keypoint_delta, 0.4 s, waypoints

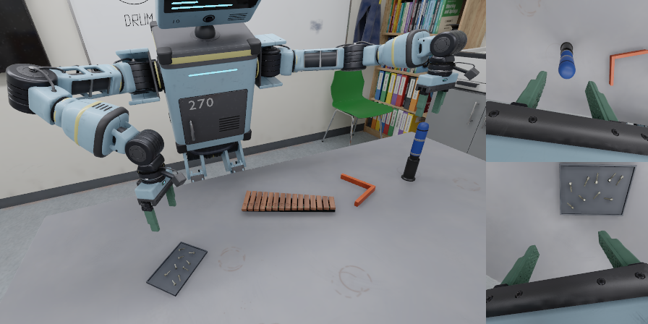R -253 463 556, 0 100 0, -20 0 -98, 94. L 606 315 841, -1 100 0, -95 -1 -32, 62. Base. Camera 585, -3 49 87, 100 7 0

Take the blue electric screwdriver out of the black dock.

L500512500 B500500500
